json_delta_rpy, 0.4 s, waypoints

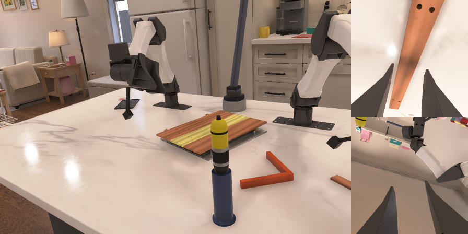R 492 17 214, 0 100 0, -87 0 -50, 39. L 455 580 24, 16 30 -94, -88 48 0, 40. Camera 1110 585 411, -73 -60 -32, -61 79 -10

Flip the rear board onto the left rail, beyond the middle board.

{"right": {"position": {"x": -0.3, "y": 0.0, "z": 0.1}, "rotation": {"roll": 0.0, "pitch": 0.1, "yaw": 0.1}}, "left": {"position": {"x": 0.9, "y": -0.3, "z": -10.3}, "rotation": {"roll": -0.2, "pitch": -0.5, "yaw": -0.2}}}
